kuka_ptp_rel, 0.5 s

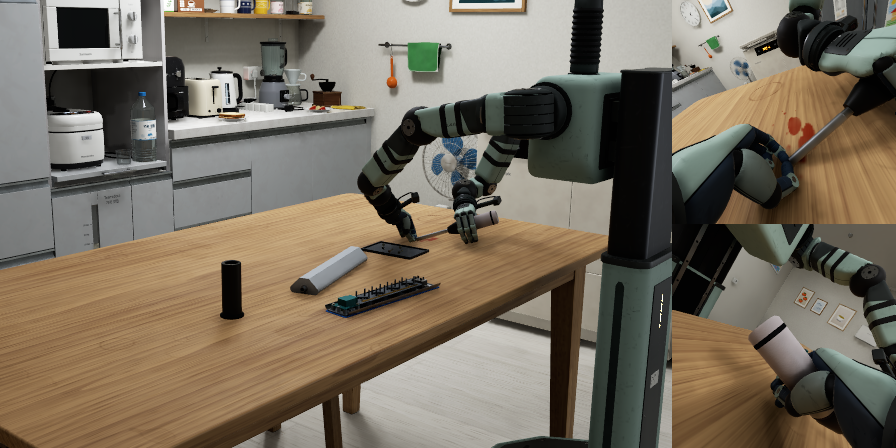R joints 84 14 8 67 -69 -53 -69, 360 -81 781, -48 32 -82, -23 85 48, 0, tips 13 41 100, 18 43 103, 4 30 97, -9 37 99. L joints 86 -7 0 47 -49 -23 -18, 514 -31 757, -40 -22 -89, -49 87 0, 0, tips 14 -34 90, 16 -45 91, 6 -38 54, -9 -36 48. Torso joints 720. Base. Camera -771 1829 1326, 63 -75 -23, -76 -65 1

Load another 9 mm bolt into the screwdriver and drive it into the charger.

L: GRIP(0.4)
L: SET_thumb({thumb_x -1.0, thumb_y 1.3, thumb_z 0.7})
L: SET_index({index_x -0.7, index_y -3.2, index_z 1.1})
